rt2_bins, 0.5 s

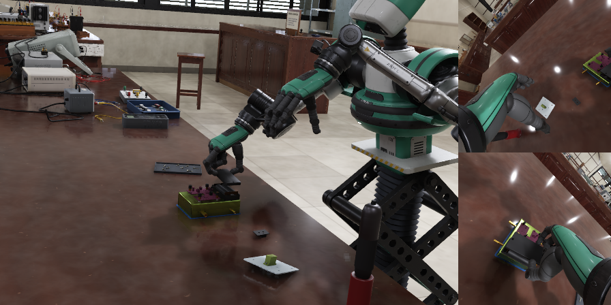R 560 18 82, 2 2 -100, 100 8 2, 23, tips 16 21 107, 17 72 107, 6 45 63, -10 43 56, -22 41 51. L 519 295 277, 0 0 -100, -100 0 0, 96, tips 15 12 123, 21 -106 124, 4 -106 125, -13 -107 122, -28 -104 102. Base. Camera 1100 1374 540, -36 -89 -26, -93 36 8

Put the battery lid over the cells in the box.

0 127 127 123 135 132 129 234 128 128 128 128 128 128 128 128 128 128 128 128 128 128 128 128 128 128 128 128 128 0 128 128 128 128 128 128 128 128 128 128 128 128 128 128 128 128 128 128
